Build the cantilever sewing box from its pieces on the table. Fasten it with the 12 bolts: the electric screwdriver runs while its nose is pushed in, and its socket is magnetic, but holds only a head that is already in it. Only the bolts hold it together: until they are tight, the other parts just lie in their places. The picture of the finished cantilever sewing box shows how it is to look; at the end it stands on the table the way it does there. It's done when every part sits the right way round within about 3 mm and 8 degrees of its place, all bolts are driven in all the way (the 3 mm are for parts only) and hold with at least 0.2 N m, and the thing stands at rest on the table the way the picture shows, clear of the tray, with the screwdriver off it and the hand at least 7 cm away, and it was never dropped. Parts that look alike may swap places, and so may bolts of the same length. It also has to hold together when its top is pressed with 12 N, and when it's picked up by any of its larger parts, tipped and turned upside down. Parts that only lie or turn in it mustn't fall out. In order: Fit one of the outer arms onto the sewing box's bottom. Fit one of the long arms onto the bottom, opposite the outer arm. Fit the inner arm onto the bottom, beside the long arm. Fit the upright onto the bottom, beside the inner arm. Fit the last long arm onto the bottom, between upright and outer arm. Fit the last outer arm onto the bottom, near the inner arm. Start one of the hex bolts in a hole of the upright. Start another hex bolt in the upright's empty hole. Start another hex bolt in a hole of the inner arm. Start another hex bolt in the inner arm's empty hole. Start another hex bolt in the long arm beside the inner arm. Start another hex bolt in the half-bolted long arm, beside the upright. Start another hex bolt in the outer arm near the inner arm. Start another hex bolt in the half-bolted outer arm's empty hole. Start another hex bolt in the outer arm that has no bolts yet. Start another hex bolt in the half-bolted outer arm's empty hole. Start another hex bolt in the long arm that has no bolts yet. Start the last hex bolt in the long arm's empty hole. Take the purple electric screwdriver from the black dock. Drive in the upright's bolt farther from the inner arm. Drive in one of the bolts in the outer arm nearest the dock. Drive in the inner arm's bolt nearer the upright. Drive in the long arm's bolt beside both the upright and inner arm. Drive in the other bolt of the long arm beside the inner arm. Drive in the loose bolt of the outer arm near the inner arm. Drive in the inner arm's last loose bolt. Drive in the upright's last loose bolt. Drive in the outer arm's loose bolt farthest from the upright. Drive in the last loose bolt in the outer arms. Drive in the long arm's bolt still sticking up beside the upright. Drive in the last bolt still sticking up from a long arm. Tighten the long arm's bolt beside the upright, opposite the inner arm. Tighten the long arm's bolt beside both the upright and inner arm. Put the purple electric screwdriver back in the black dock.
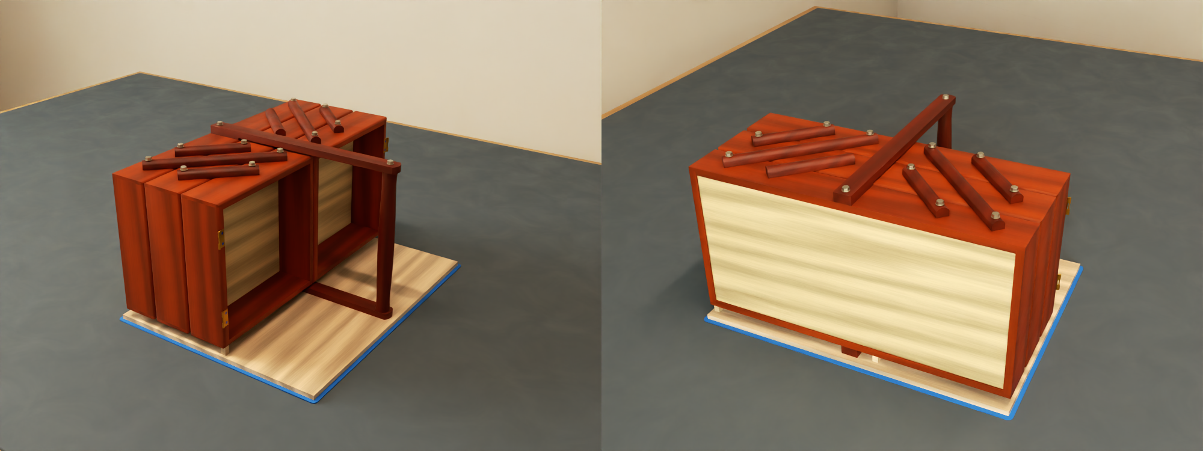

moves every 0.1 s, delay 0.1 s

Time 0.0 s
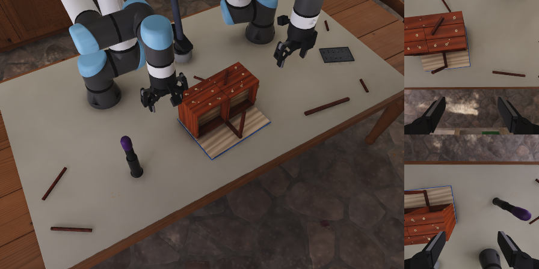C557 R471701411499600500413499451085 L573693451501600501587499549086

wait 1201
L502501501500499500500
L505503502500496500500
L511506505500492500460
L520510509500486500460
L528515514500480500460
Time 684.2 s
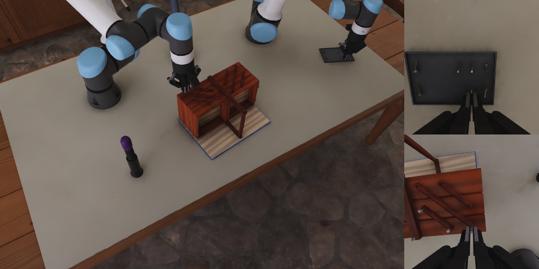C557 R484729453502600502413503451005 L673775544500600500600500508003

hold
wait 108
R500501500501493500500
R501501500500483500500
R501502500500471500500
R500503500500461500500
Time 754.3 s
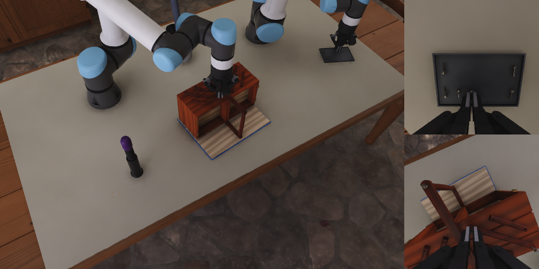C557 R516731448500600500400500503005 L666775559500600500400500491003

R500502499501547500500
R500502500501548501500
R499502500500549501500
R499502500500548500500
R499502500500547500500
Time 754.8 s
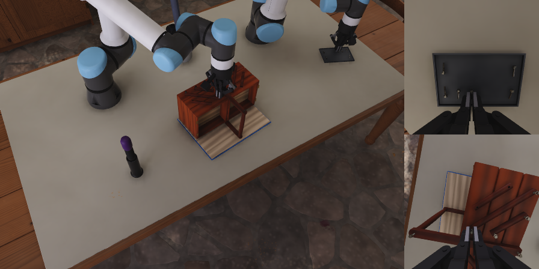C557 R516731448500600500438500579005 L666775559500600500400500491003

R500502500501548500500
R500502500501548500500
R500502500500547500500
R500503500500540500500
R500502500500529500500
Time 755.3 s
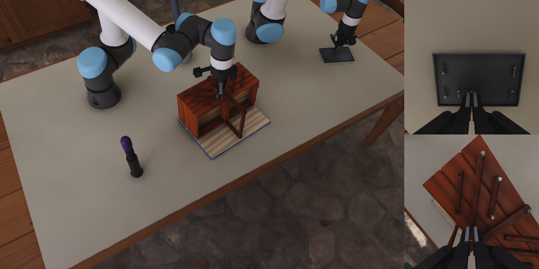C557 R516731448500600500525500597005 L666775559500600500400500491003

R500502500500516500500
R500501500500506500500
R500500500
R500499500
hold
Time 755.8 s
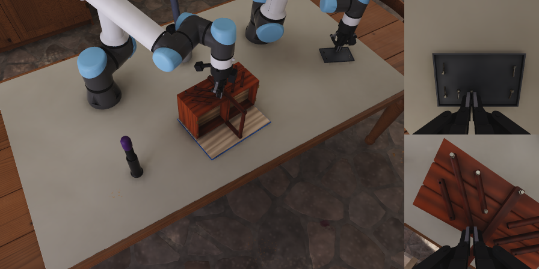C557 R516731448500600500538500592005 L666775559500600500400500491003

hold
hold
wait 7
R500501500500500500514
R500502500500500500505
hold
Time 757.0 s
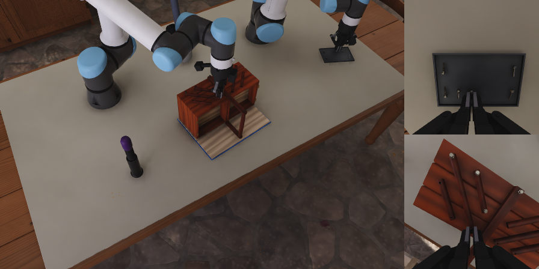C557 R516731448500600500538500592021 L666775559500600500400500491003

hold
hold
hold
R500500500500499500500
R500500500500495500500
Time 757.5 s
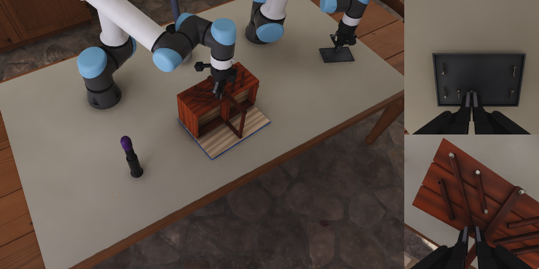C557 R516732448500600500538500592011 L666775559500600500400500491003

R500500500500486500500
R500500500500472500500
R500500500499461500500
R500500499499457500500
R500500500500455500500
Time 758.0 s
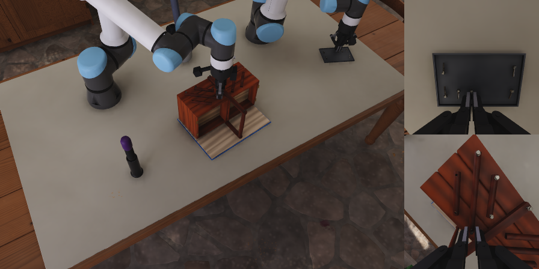C557 R516732448500600500492500600011 L666775559500600500400500491003

R500500500500454500500
R500500500499454500500
R500500500499454500500
R500500500500454500500
R500500500500455500500
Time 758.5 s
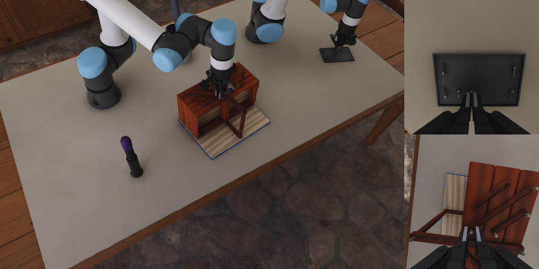C557 R516732448500600500419500559011 L666775559500600500400500491003

R500500500499455500500
R501500500499458500500
R501500500500467500503
R500500500500480500500
R500500499500492500485
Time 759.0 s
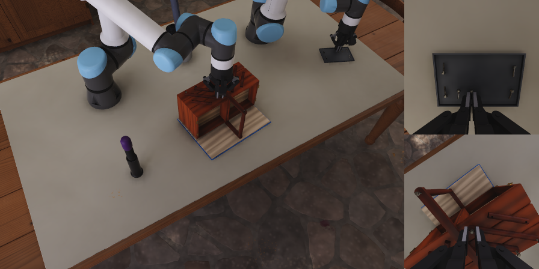C557 R516732448500600500400500491014 L666775559500600500400500491003

hold
R500500500
hold
hold
hold
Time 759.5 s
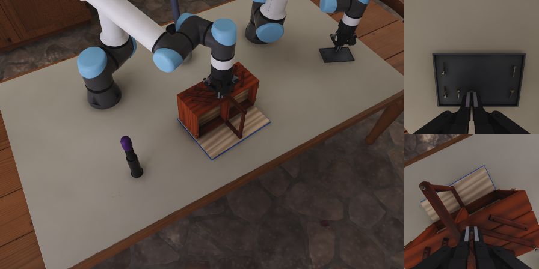C557 R516732448500600500401500487005 L666775559500600500400500491003

hold
hold
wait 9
R500501500500502500500
R500501500500510500500
R500501500501521500500
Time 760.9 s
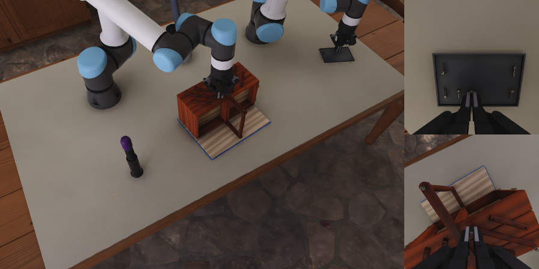C557 R516732448500600500400500490005 L666775559500600500400500491003

R499502500501534500500
R499502500500542500500
R499502500500546500500
R499502500501547501500
R499502500501548501500
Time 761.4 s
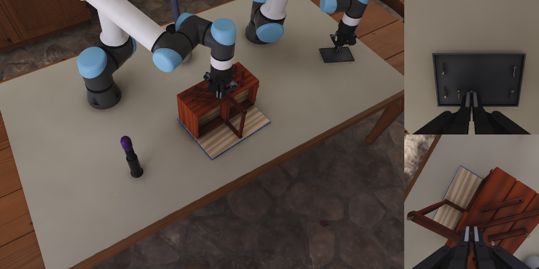C557 R516732448500600500423500563005 L666775559500600500400500491003

R499502500500547500500
R499502500500546500500
R499502500501547500500
R500502500501547500500
R500502500500545500500
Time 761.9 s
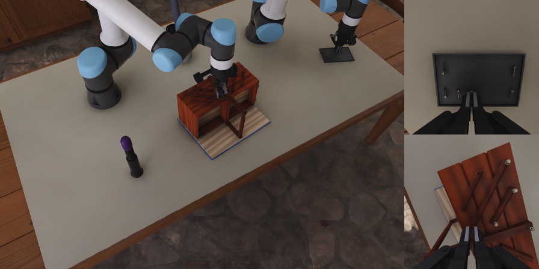C557 R515732448500600500490500600006 L666775559500600500400500491003

R500502500500537500500
R500502500500526500500
R500501499500513500500
R500500499500505500500
R500499499
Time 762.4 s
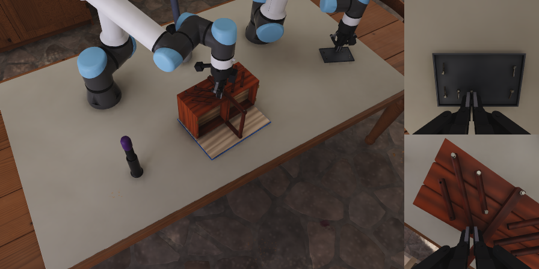C557 R516732448499600500538500593006 L666775559500600500400500491003

R500498499
hold
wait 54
R500498499500500499514
R500498499500500499507
hold
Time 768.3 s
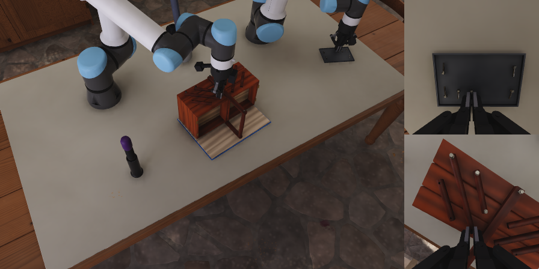C557 R516732448500600501539499592005 L666775559500600500400500491003

R500498500499500500500
hold
hold
L500499500
R500498500 L500497500
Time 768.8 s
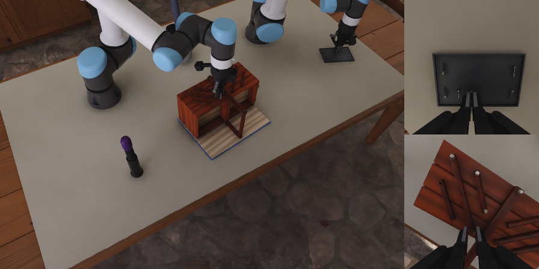C557 R515731448500600500539500592013 L666775559500600500400500491003

R500494500 L500493500
R501490501500498500500 L499487499500501500500
R504487502500495500500 L496482496499502501500
R509485505500489500500 L490478491496503502500
R515485508500481500500 L483477486493505504500
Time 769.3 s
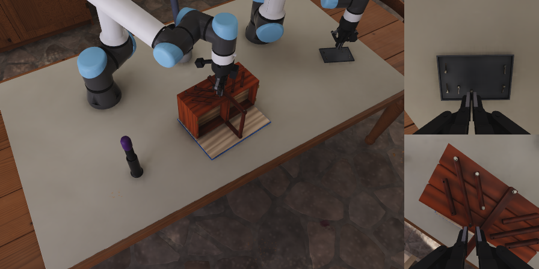C557 R517725450500600500531500595013 L664768557499600497400499494003

R522486512500472500500 L475478479490507506500
R528488517500464500500 L469480473487509508500
R532490519500459500500 L465482470485510509500
R535491521500456500500 L463483467484511509500
R536491521500455500500 L461483466483511509500
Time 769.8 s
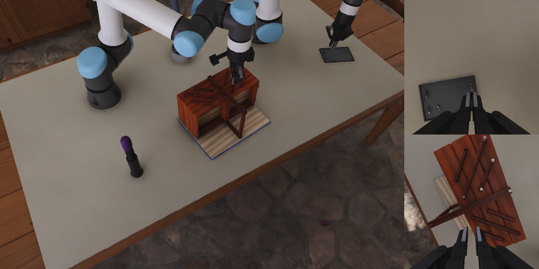C557 R533719458499600500464500593013 L648757543484596476402487512003

R535491520500454499500 L460483466483511510500
R534491519500455499500 L461483467483511510500
R535491520500455500500 L462483467483512510500
R535491520500455500500 L462482467483512510500
R535492520501455499500 L461481467483511510500
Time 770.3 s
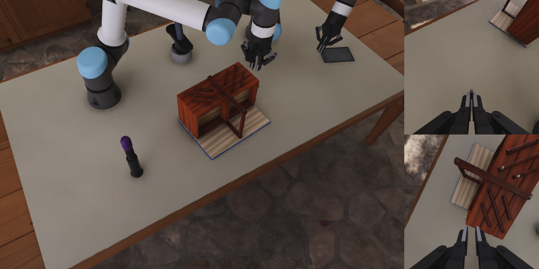C557 R554713470499600499403499525013 L624746523460579454411479540003

R535492519501456499500 L462481468483511510500
R534493518500458500500 L462481467483511510500
R530496517500462500500 L462481467483511510500
R524500513500470499500 L461482467482511509500
R517503509500479499500 L461482467482512510500
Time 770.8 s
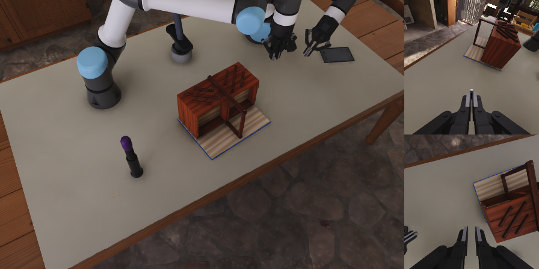C557 R569711478499600500408499462013 L605737507441558444423480561003

R510504505500487499500 L462482468483512510500
R504505503500494500500 L462482468483511510500
R501504501500498500500 L462482468483511510500
L464483469483510509500
R500500500 L466484471484510509500
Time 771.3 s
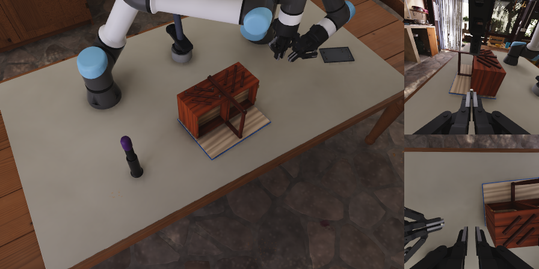C557 R571713480499600500413499450013 L583727489420527446443492582003

L470486475486509508500
L478490481490506506500
L485494488493504505500
L491497494496503503500
L496498497498501502500
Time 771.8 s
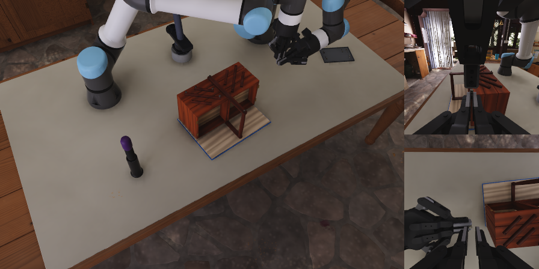C557 R571713480500600500413500451013 L573722481414514452451499587003

L499500499499500501500
hold
L500500500
hold
hold
hold
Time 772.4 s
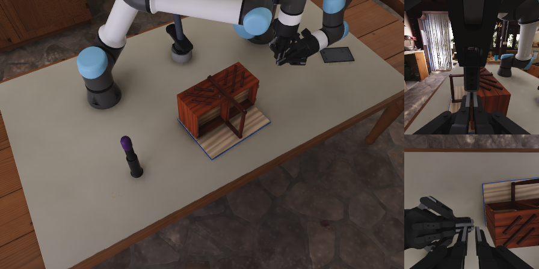C557 R572713480500600500413500451013 L573722481414513451451499587003

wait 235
R500501500
R500503500
R499505499
R498505499
R498504500
R499503500
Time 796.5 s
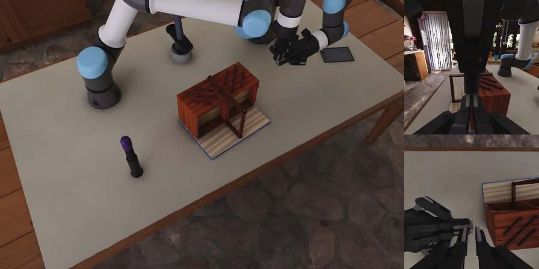C557 R571715480500600500413499451013 L573722481414513451451499587003

R500503500
R500502500
R500502500
hold
hold
R500501500500500500487
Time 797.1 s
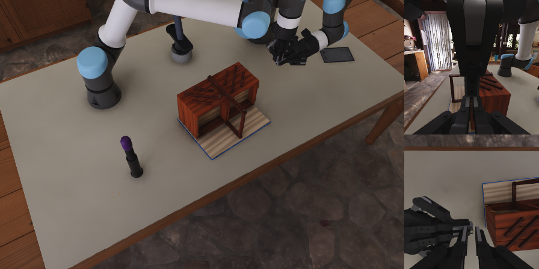C557 R571716480500600500413500451013 L573722481414513451451499587003

hold
hold
hold
hold
hold
hold
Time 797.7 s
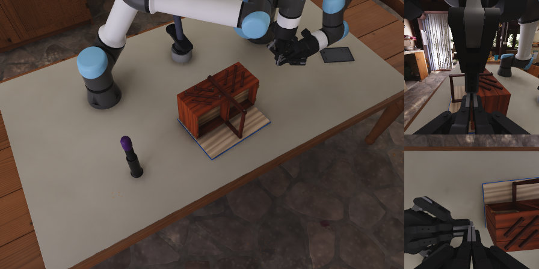C557 R571716480500600500413500451000 L573722481414513451451499587003

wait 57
R500501500
R500500500500500500514
R499497500500500500507
R499494500
R500491500
R500490500
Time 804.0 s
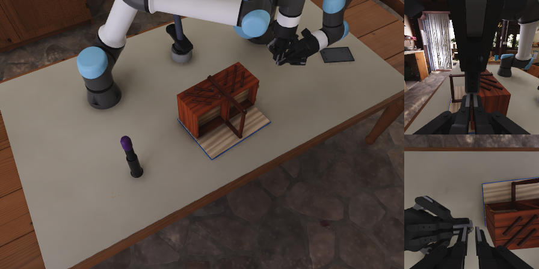C557 R571714480500600500413500451013 L573722481414513451451499587003

R500491500
R500493500
hold
hold
hold
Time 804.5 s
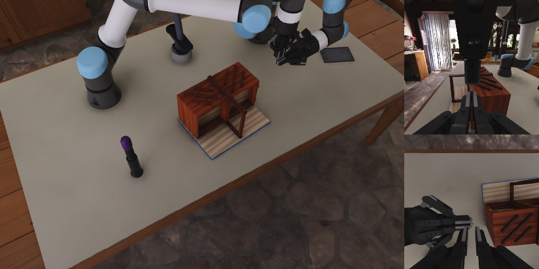C557 R571711480500600500413500451013 L573722481414513451451499587003

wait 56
L502500501
L504499503
L509499505
L514499508
L521501514503498498500
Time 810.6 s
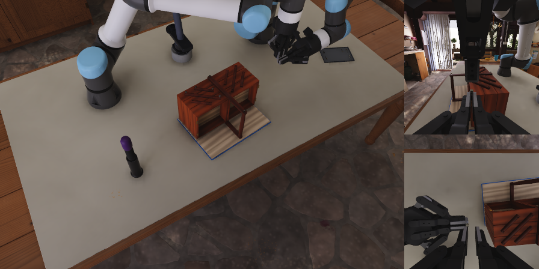C557 R571711480500600500413500451013 L577722483414513451451499587003

L528503519506496497500
L534508524510493495500
L537514527514491493500
L538519529517489491500
L539522530519488490500
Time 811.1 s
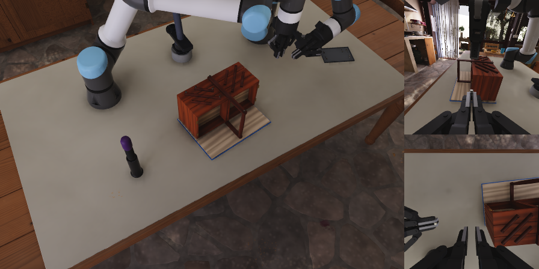C557 R571711480500600500413500451013 L596728496424532444438488578003

L539522530520487489500
L539521531521486488500
L540522532521486488500
L540522531521486489500
L540521532521487489500
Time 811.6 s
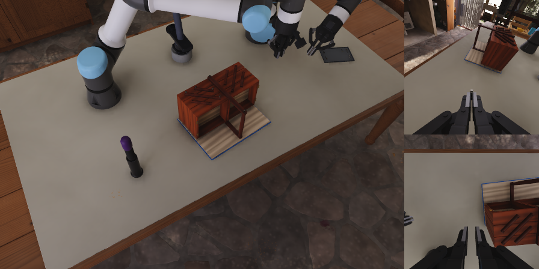C557 R571711480500600500413500451013 L617740513447565446418478553003

L540521533521487488500
L540521533521486488500
L541521533522486488500
L541521534522486488500
L540521534521486488500
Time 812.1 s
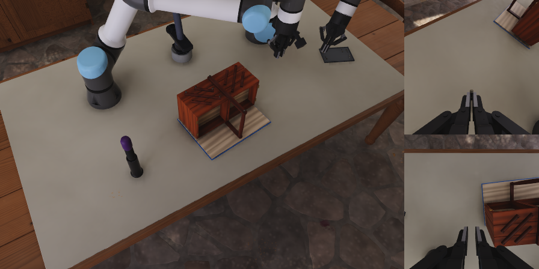C557 R571711480500600500413500451013 L641752533476592468404482520003

L540522535521486488500
L538521534520486488500
L534521529518488489500
L529522524515490491500
L519523516511493494500
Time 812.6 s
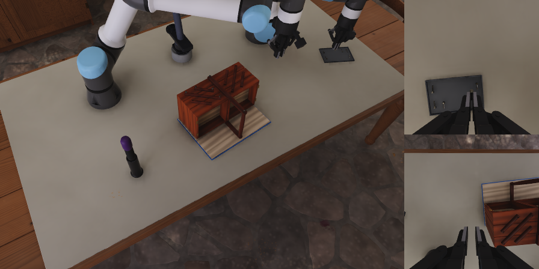C557 R571711480500600500413500451013 L658762548495600493400495496003

L511524510507496496500
L506522504504498497500
L502519501
L500513500
L500509500
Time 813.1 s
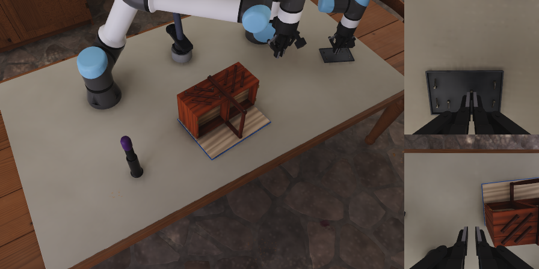C557 R571711480500600500413500451013 L661773551499600500400499492003

L500506500
L500504499
L500502500
L500502500
hold
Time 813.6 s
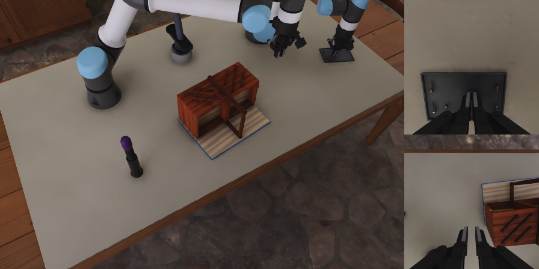C557 R571711480500600500413500451013 L661775551499600500400499492003

hold
hold
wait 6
L500500500500500500504
hold
hold
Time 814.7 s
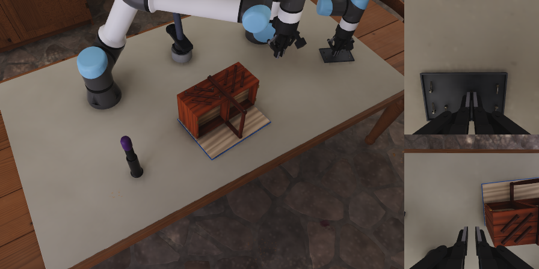C557 R571711480500600500413500451013 L661775550500600500400500492010

L500499500
L500498500
L500496500
L500494500
L500490501
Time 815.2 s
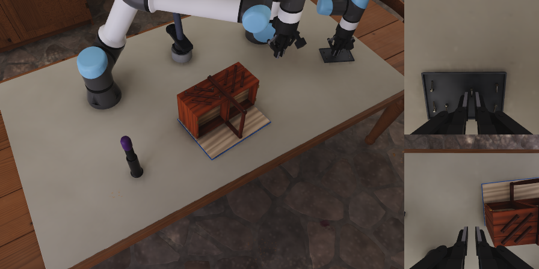C557 R571711480500600500413500451013 L661773551500600500400500492010

L500487502
L500484502
L500483502
L500484502
L500487501
